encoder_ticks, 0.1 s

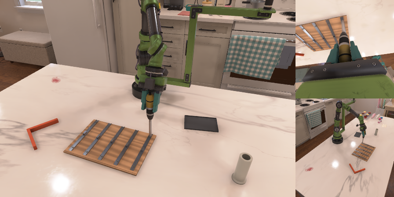R joints -33 3 -6 123 -27 43 28, 357 136 162, 36 -2 -93, 3 100 -1, 35. Camera 988 351 632, -79 -28 -54, -33 95 -1
1676,2082,1976,3444,1738,2534,2370,35

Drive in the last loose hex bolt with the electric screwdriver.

1678,2082,1975,3444,1739,2533,2367,0
